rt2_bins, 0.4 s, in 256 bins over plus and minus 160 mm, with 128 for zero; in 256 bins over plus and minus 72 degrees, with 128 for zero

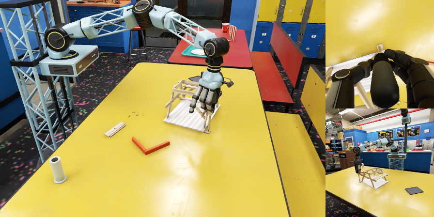R 897 -258 151, -2 -1 -100, -63 -77 2, 24, tips 0 -22 175, 30 18 177, 0 26 178, -30 95 176. Base. Camera 826 -1326 729, -12 86 -49, 99 14 -1

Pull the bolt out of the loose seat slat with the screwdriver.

0 128 128 128 128 128 128 240 128 128 128 128 128 128 128 128 128 128 128 128 128 128 128
